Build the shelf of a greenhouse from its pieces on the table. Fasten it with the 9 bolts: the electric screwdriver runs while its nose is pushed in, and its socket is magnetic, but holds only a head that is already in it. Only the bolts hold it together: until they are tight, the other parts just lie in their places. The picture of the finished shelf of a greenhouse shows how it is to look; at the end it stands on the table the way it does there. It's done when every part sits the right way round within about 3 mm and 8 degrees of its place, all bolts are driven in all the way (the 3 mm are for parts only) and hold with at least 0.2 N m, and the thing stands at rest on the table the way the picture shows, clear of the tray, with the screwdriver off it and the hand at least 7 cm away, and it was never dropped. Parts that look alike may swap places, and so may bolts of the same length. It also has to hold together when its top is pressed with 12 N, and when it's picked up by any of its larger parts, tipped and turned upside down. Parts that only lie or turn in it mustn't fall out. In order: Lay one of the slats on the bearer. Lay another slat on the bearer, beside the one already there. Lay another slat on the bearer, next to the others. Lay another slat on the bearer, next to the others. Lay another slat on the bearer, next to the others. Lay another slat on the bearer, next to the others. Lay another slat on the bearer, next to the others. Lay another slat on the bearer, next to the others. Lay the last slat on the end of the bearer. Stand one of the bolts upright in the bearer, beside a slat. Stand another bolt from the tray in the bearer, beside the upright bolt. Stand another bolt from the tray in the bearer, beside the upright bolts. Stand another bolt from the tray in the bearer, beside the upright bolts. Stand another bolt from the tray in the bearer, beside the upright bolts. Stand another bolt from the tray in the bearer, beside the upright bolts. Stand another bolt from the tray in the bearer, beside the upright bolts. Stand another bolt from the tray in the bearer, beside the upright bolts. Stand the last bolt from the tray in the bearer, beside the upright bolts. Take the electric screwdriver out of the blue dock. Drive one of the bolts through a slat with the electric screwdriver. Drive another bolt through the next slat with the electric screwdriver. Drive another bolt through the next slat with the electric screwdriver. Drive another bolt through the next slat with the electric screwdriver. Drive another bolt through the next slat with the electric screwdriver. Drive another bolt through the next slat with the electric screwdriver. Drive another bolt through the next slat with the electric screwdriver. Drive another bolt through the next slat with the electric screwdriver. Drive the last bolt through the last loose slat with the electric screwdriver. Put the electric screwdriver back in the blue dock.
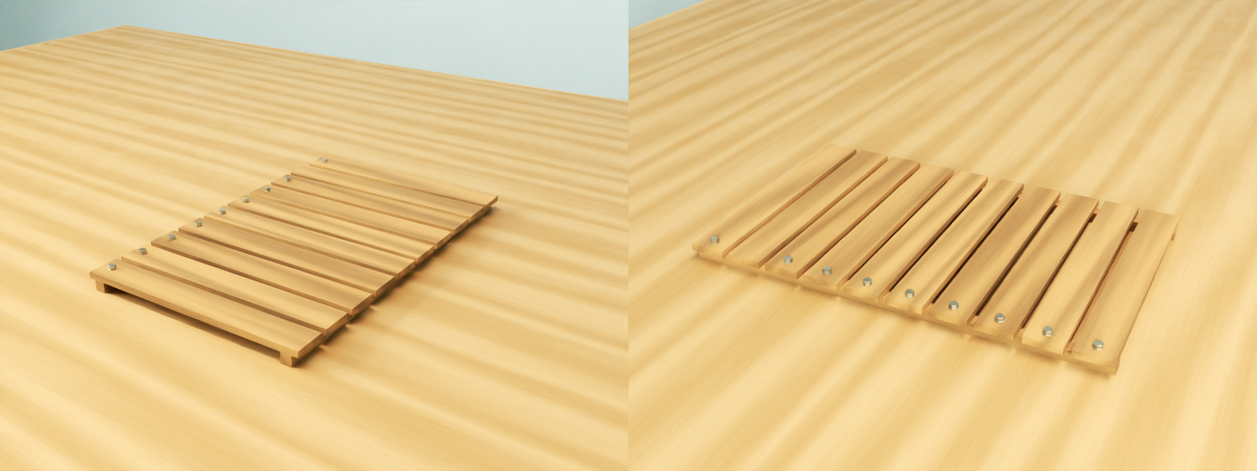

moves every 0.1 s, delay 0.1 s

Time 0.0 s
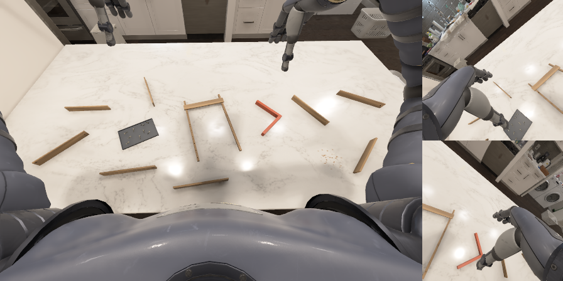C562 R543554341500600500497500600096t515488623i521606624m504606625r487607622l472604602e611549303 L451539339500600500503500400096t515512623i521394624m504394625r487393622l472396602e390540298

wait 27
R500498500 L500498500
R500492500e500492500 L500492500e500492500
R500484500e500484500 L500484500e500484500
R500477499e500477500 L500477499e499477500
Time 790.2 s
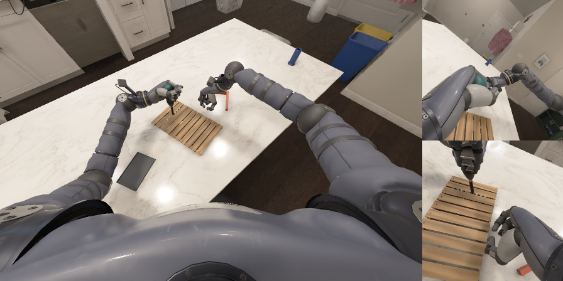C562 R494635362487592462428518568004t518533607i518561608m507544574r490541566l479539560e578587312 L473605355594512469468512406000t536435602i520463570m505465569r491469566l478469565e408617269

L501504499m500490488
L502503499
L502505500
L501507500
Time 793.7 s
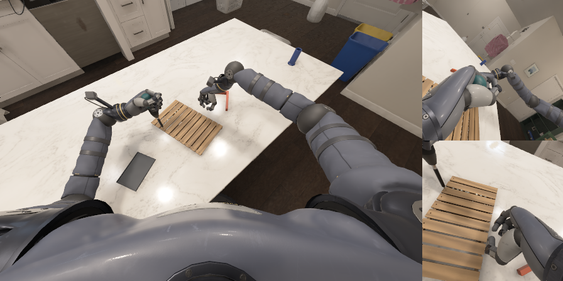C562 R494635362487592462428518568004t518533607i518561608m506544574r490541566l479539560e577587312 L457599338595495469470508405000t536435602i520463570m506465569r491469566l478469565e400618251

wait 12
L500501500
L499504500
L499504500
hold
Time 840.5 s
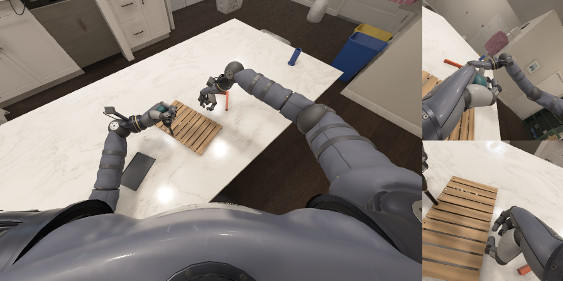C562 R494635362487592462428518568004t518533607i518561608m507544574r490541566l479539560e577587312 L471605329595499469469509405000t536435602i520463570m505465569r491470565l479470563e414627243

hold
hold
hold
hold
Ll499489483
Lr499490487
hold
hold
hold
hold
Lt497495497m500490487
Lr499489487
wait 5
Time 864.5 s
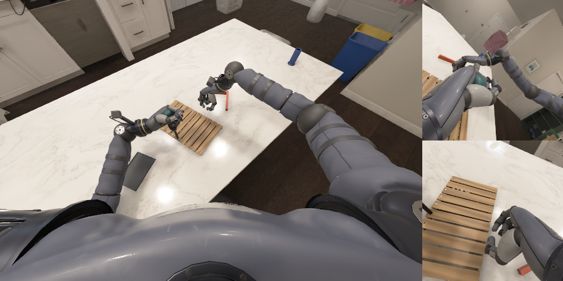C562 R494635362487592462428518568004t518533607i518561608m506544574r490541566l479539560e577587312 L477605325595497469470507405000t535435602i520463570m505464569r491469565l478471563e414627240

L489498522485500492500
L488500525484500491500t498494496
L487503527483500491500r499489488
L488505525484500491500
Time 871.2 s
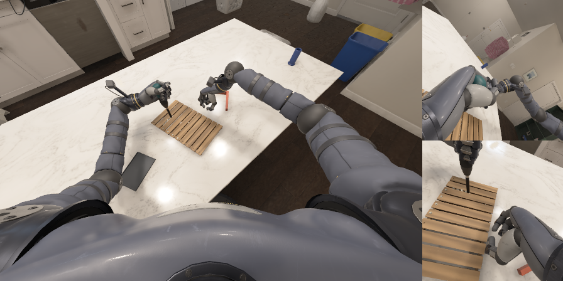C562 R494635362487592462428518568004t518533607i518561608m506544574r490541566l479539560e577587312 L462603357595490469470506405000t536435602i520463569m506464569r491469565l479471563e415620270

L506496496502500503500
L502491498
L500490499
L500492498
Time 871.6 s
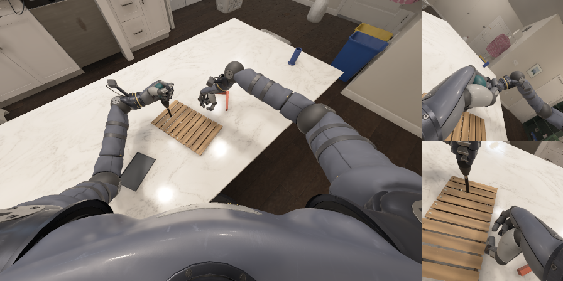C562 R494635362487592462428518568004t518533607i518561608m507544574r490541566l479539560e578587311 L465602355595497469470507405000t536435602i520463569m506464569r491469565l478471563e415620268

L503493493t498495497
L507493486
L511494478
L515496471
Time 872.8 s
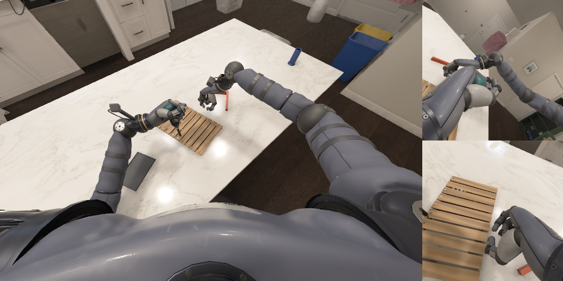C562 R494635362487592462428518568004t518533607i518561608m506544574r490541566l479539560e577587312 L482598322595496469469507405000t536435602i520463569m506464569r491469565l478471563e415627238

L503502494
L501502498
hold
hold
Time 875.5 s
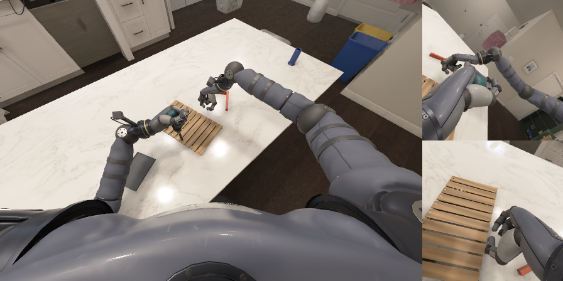C562 R494635362487592462428518568004t518533607i518561608m507544574r490541566l479539560e578587312 L483600320595496469469508405000t536435602i520463569m505464569r491469565l478471563e416627236

L500502500
L500502499
L501503499
L501503499
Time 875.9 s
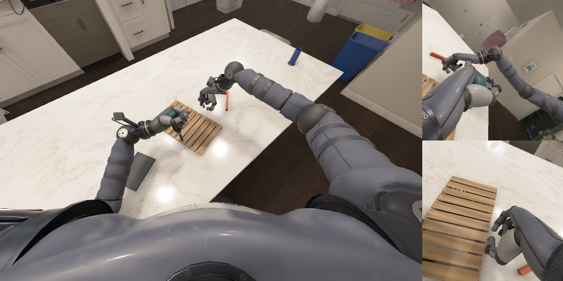C562 R494635362487592462428518568004t518533607i518561608m506544574r490541566l479539560e577587312 L483601320595496469469508405000t536435602i520463569m505464569r491469565l478471563e416627236

L502503499i502491486m499491486r499489488
L502503499
L502503499l500488484
L501502499
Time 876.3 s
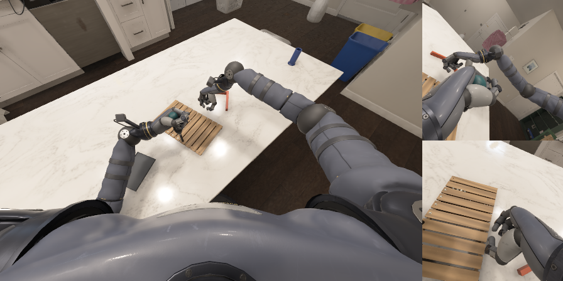C562 R494635362487592462428518568004t518533607i518561608m507544574r490541566l479539560e578587312 L483603320595497469469508405000t536435602i520463570m505464569r491469565l479471563e416628236

L501503499
L501504500
hold
L501503500t498494497m500491486
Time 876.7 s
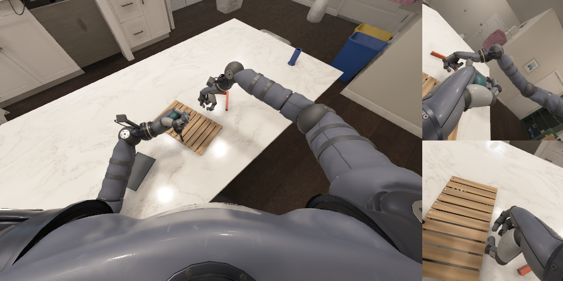C562 R494635362487592462428518568004t518533607i518561608m507544574r490541566l479539560e577587312 L483603320595498469469508405000t536435602i520463570m505464569r491469565l479470563e416628236

L501503500
L501504500
Li501492485
L500504500
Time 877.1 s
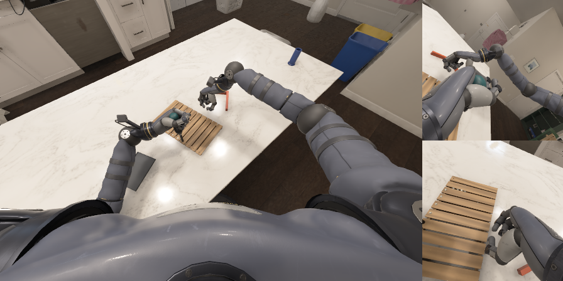C562 R494635362487592462428518568004t518533607i518561608m507544574r490541566l479539560e577587312 L484604320595498469469508405000t536435602i520463570m505464569r491469565l479470563e416628236

hold
hold
L500504500
hold
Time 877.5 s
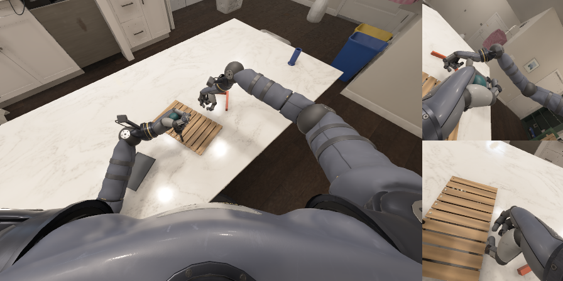C562 R494635362487592462428518568004t518533607i518561608m506544574r490541566l479539560e577587312 L484604320595498469469509405000t536435602i520463570m505464569r491469565l479470563e416628236

hold
L500504501l499489484
hold
hold
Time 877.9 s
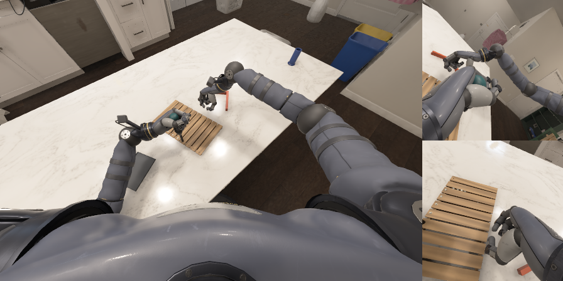C562 R494635362487592462428518568004t518533607i518561608m507544574r490541566l479539560e577587312 L483604320595498469469509405000t536435602i520463570m505464569r491469565l479471563e416628236

L500504500
Lt498494496
L500504500
hold
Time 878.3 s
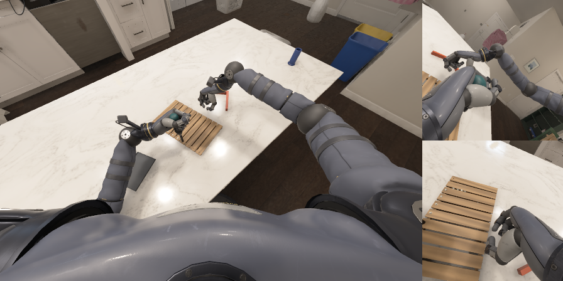C562 R494635362487592462428518568004t518533607i518561608m506544574r490541566l479539560e577587312 L484604320595498469469509405000t536435602i520463570m505464569r491469565l479471563e416628236

L500505501
Lm500491487
hold
hold
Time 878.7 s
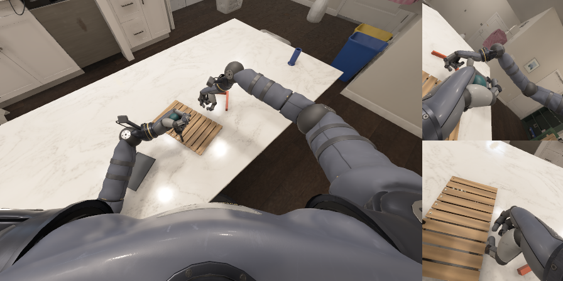C562 R494635362487592462428518568004t518533607i518561608m506544574r490541566l479539560e577587312 L484605320595498469469508405000t536435602i520463570m505464569r491469565l479471563e416628236

L500504500
hold
L500505500
hold
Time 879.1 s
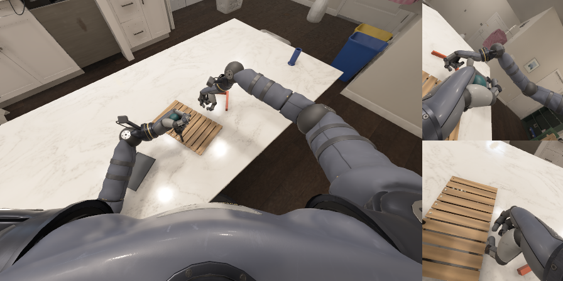C562 R494635362487592462428518568004t518533607i518561608m507544574r490541566l479539560e577587312 L484605320595498469469509405000t536435602i520463570m505464569r491469565l479471563e416628236

hold
hold
hold
hold
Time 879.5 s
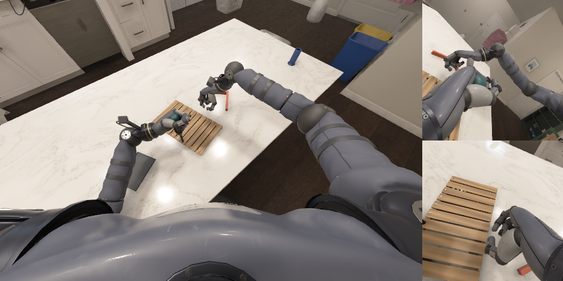C562 R494635362487592462428518568004t518533607i518561608m506544574r490541566l479539560e577587312 L484605320595498469469509405000t536435602i520463570m506464569r491469565l479471563e417628235

hold
hold
L500504501
L500505501
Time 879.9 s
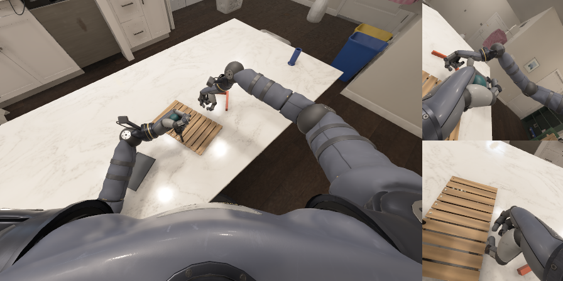C562 R494635362487592462428518568004t518533607i518561608m506544574r490541566l479539560e577587312 L484605320595498469469509405000t536435602i520463570m506464569r491469565l479471563e417628235

hold
hold
hold
hold
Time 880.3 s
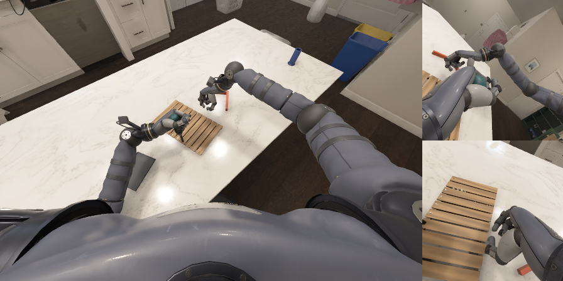C562 R494635362487592462428518568004t518533607i518561608m507544574r490541566l479539560e577587312 L484605320595498469469509405000t536435602i520463570m506464569r491469565l479470563e417628235

Le493498499
hold
Lm500491486
hold
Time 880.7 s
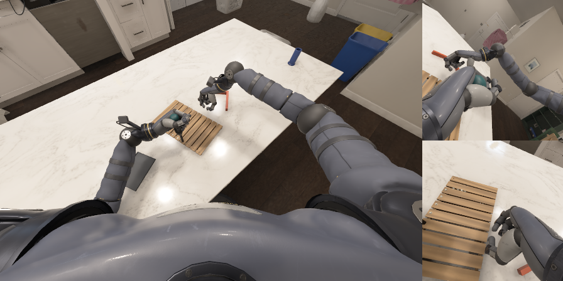C562 R494635362487592462428518568004t518533607i518561608m506544574r490541566l479539560e577587312 L484605320595498469469509405000t536435602i520463570m506464569r491469565l479470563e414627236

hold
Ll499489483
hold
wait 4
L500505500
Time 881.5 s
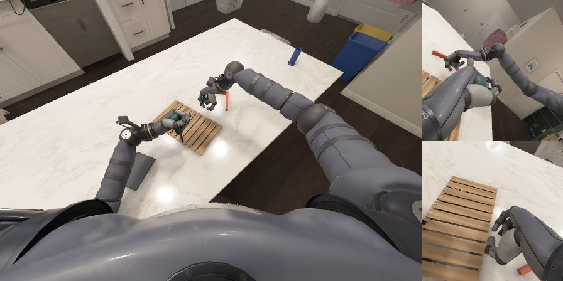C562 R494635362487592462428518568004t518533607i518561608m507544574r490541566l479539560e577587312 L484605320595499469469509405000t536435602i520463570m506464569r491469565l478471563e414627236

hold
hold
Ll500489483
hold
hold
Lt499495496
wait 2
L499505502498500498500
L497503507495500496500
L494501513491500494500m499491486
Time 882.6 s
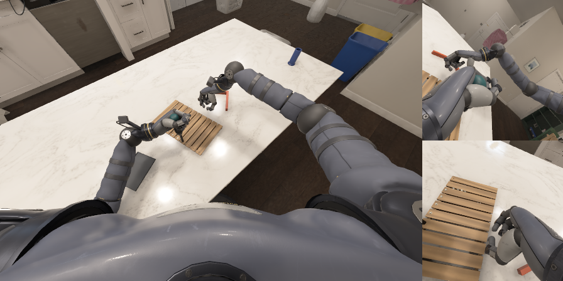C562 R494635362487592462428518568004t518533607i518561608m507544574r490541566l479539560e577587312 L483605320595498469469508405000t536434601i520463570m506464569r491469565l479471563e414627236

L490500520487500492500
L488501525484500491500t498495498
L487502527483500491500
L487504527483500491500
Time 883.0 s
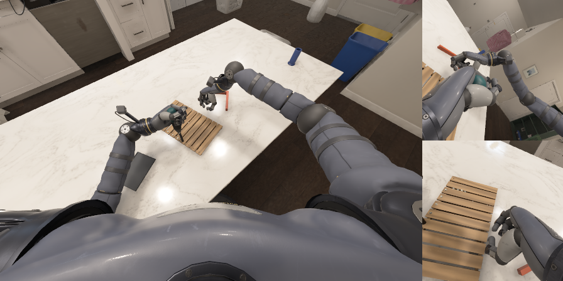C562 R494635362487592463428518568004t518533607i518561608m506544574r490541566l479539560e577587312 L479603328594483471469493405000t536435601i520463570m505464569r491469565l479471563e413626241

L488506524485500492500t498495497
L490506519488500493500
L493504511493500496500m500491486
L496502504497500498500
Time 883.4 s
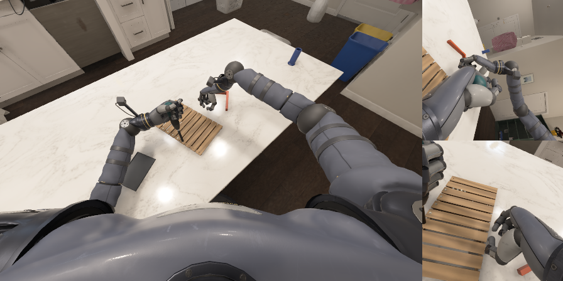C562 R494635362487592462428518568004t518533607i518561608m507544574r490541566l479539560e577587312 L475603338592468476468477408000t536435602i520463569m505464569r491469565l479471563e413625248

L498500501
L499499500
L499498499
L499497499
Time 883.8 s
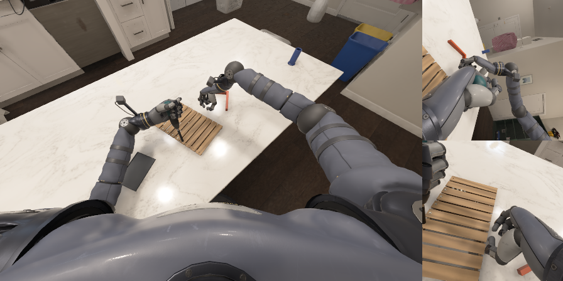C562 R494635362487592462428518568004t518533607i518561608m507544574r490541566l479539560e577587312 L474603338591467476468477408000t536435602i520463570m505464569r491469565l479471563e413625248

L499495500
L499495501l499489484
L495495505502499501500
L491495510505499501500i502492484
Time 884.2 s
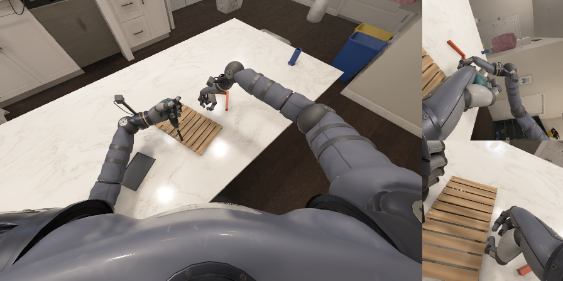C562 R494635362487592462428518568004t518533607i518561608m507544574r490541566l479539560e578587312 L474601338591467476468477408000t536435602i520463570m505464569r491469565l478471563e413625248

L484494518508500502500
L478494524510500502500
L473494529512499502500
L471495531513499502500
